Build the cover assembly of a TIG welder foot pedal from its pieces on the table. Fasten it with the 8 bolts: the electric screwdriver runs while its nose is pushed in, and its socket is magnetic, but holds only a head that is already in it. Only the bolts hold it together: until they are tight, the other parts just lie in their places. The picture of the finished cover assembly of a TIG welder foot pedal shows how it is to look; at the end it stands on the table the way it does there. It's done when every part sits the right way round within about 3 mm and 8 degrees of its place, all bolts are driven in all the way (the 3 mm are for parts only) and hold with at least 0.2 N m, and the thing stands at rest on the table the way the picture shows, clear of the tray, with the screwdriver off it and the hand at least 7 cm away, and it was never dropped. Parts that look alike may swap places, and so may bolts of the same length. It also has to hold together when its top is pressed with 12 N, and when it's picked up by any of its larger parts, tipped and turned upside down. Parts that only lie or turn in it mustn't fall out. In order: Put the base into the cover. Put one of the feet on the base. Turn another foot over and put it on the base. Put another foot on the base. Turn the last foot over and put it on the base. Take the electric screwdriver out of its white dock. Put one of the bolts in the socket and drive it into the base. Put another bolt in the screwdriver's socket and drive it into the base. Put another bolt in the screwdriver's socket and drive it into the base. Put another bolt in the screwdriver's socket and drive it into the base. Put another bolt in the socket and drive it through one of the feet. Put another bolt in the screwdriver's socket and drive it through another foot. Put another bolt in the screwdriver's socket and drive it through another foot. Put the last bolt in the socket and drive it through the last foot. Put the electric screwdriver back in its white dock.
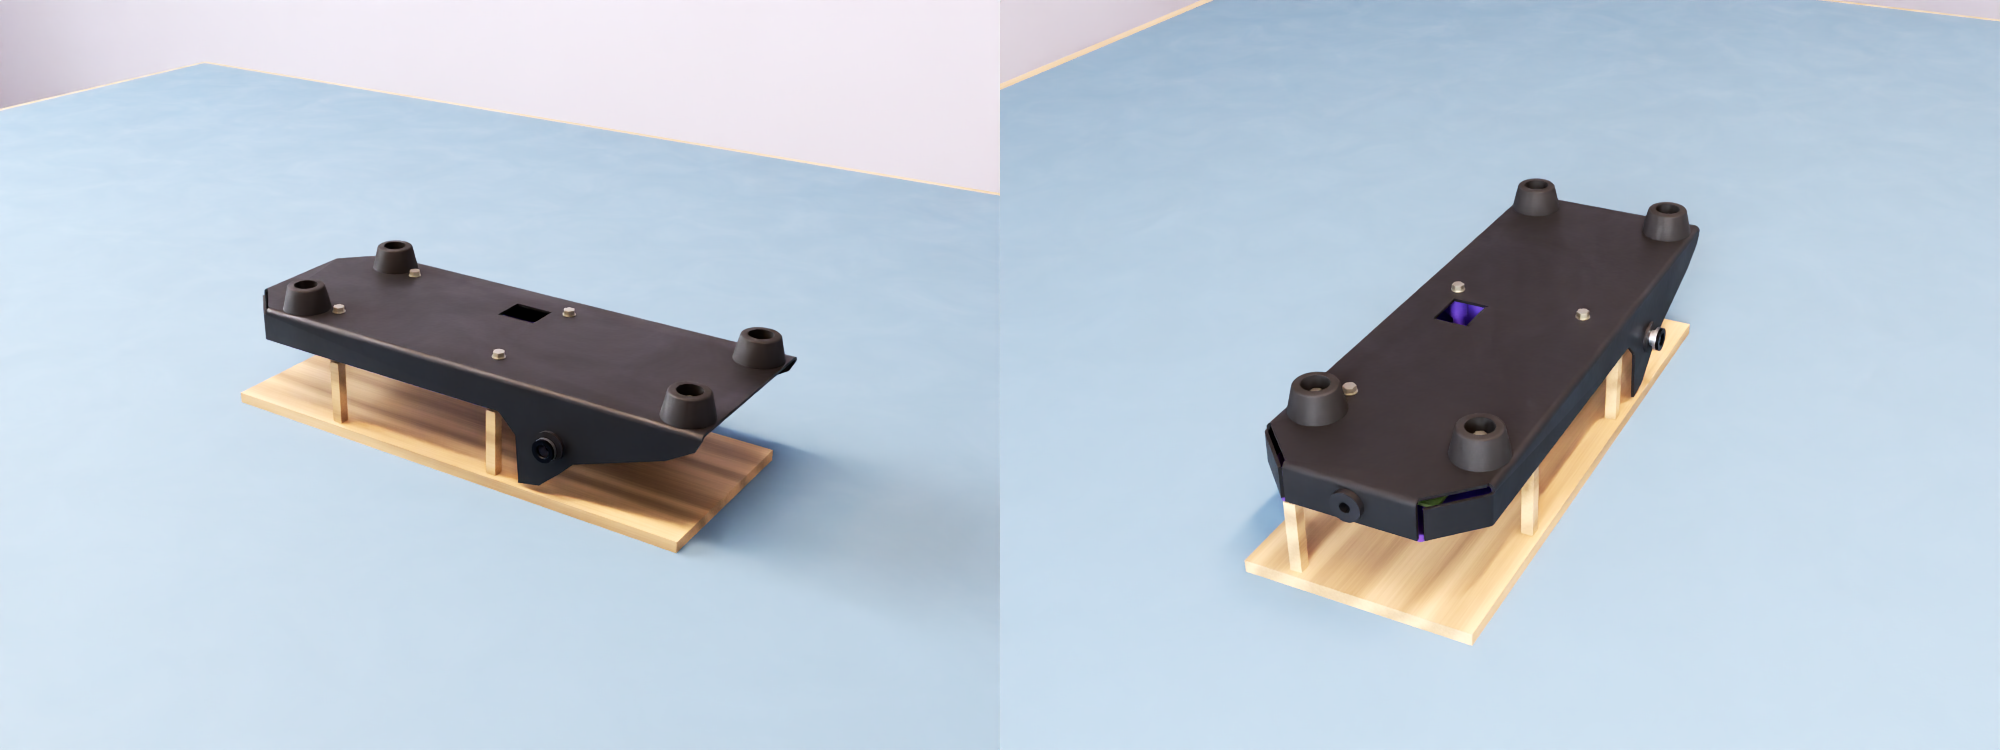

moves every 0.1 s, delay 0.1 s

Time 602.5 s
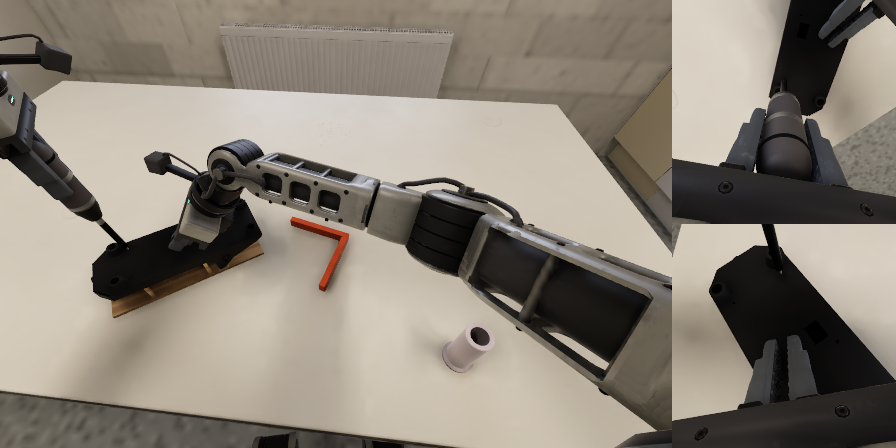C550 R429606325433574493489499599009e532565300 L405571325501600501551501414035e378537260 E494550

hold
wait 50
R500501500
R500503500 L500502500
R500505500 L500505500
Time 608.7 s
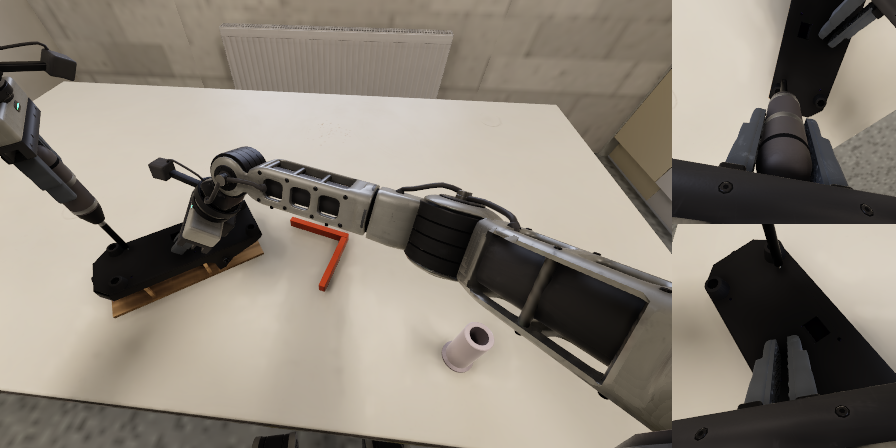C550 R429608325432573493489499599009e532566300 L405572325501600502551501414035e378537260 E494550

R500506500
R500507500
R500508500
L500506500
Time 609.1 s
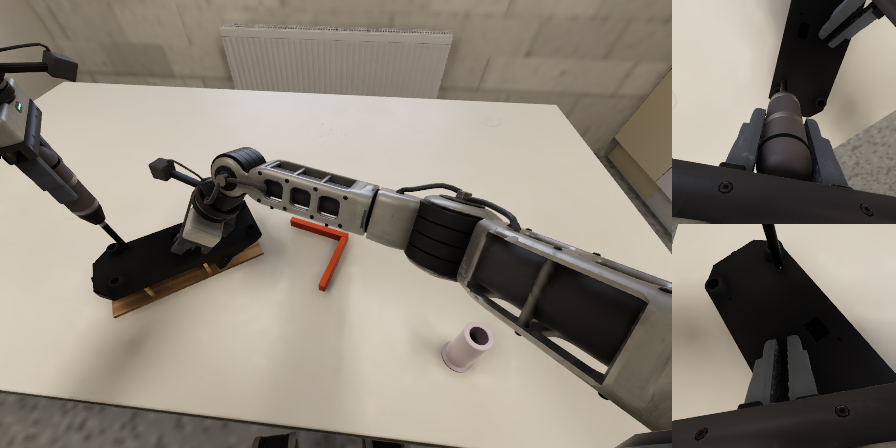C550 R428608325432573493489499599009e532566300 L405572325500600502551501414035e378537260 E494550

hold
hold
L499506501
hold
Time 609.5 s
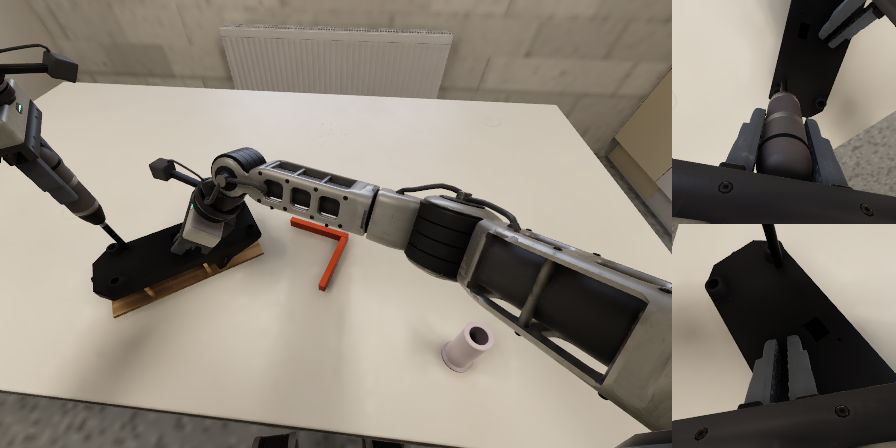C550 R428608325432573493489499599009e531566300 L405572325500600502551501414035e377537260 E494550

hold
L500507501
hold
hold
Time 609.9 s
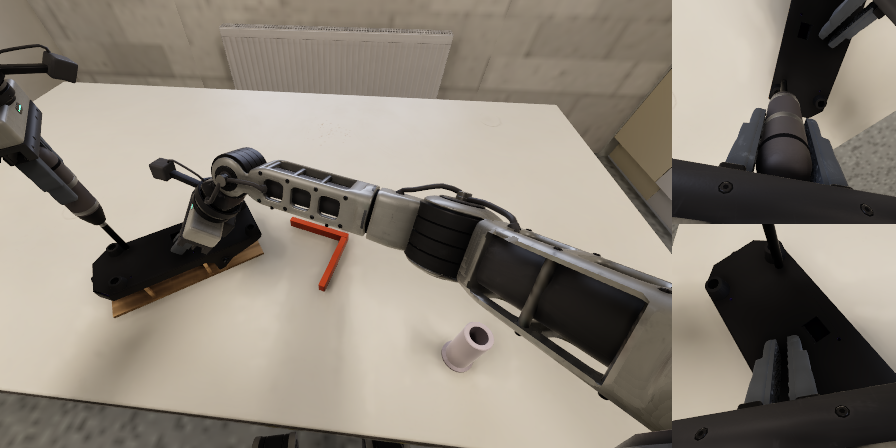C550 R428608325432573493489499599009e531566300 L405573325501600502551501414035e378537260 E494550

hold
hold
hold
hold
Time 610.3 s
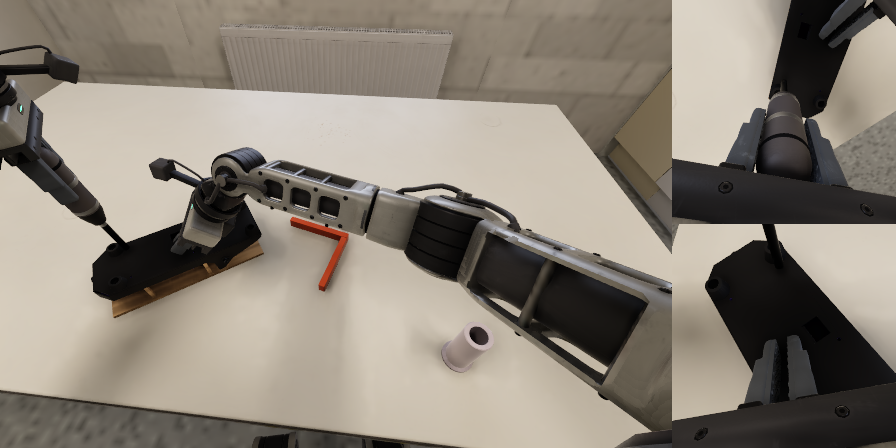C550 R428608325432573493489499599009e532566300 L405573325501600502551501414035e378537260 E494550

hold
hold
L500507500
hold
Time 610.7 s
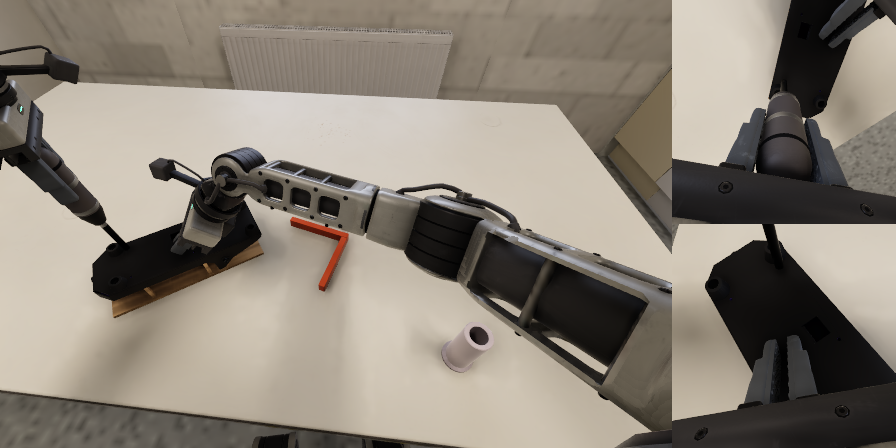C550 R428608325432573493489499599009e532566300 L405573325500600502551501414035e378537260 E494550

hold
R501509500
hold
hold
